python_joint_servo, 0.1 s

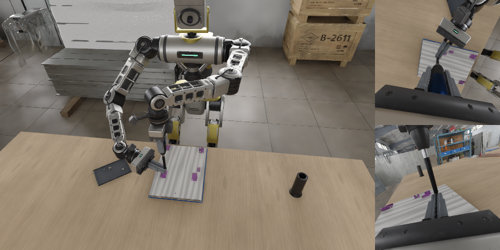R joints 38 32 -56 68 -35 46 -104, 525 -52 830, 27 95 -13, 96 -28 0, 3. L joints 91 -4 -84 50 -93 95 -33, 528 -41 969, 0 0 -100, -100 -4 0, 31. Torso joints 393. Base. Camera 1140 176 1590, -76 -15 -63, -17 99 -3
right.servo_j([0.656, 0.553, -0.977, 1.180, -0.619, 0.800, -1.817])
right.gripper.move(0.003)
left.servo_j([1.585, -0.071, -1.463, 0.881, -1.627, 1.662, -0.582])
left.gripper.move(0.031)
torso.move(0.393)
base.move(0.000, 0.000, 0.000)

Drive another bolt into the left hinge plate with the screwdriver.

right.servo_j([0.652, 0.552, -0.969, 1.182, -0.610, 0.806, -1.824])
right.gripper.move(0.005)
left.servo_j([1.575, -0.072, -1.470, 0.883, -1.632, 1.654, -0.580])
left.gripper.move(0.000)
